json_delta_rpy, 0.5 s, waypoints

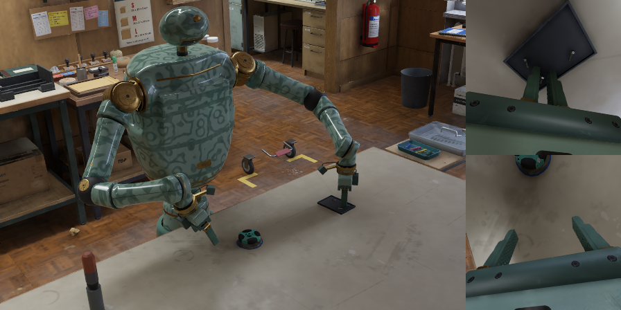R 431 -199 864, 0 42 -91, 100 1 0, 90. L 474 375 778, 0 -1 -100, -64 77 0, 13. Base. Camera 1682 -1003 1797, -73 54 -41, 61 79 -4

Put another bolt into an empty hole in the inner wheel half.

{"left": {"position": {"x": -0.6, "y": 0.1, "z": -2.0}, "grip": 0.21}, "base": {"forward": -0.1, "left": -0.1, "turn_left": 0.0}}
